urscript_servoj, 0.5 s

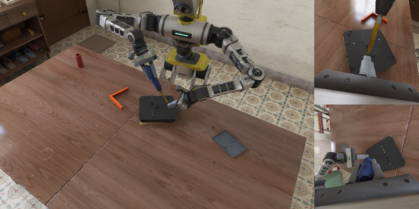R joints 110 41 -96 111 -76 57 -117, 441 -34 1019, 23 52 -82, 18 -85 -49, 30. L joints 68 50 -80 101 -69 52 -53, 438 72 854, 0 -73 -68, -100 0 0, 0. Torso joints 344. Base. Camera 1298 362 1748, -66 -28 -70, -40 92 1
servoj([1.9248, 0.7241, -1.6755, 1.9425, -1.3185, 0.9935, -2.0340]) # right
rq_move(185) # right
servoj([1.1900, 0.8675, -1.4038, 1.7714, -1.2032, 0.9015, -0.9279]) # left
rq_move(255) # left
set_torso([0.344])
set_base([0.000, 0.000, 0.0000])

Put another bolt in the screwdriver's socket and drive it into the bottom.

servoj([1.9474, 0.6784, -1.6709, 1.8812, -1.3021, 1.0565, -2.0652]) # right
rq_move(255) # right
servoj([1.2166, 0.9753, -1.3863, 1.7340, -1.1948, 1.0486, -1.0341]) # left
rq_move(225) # left
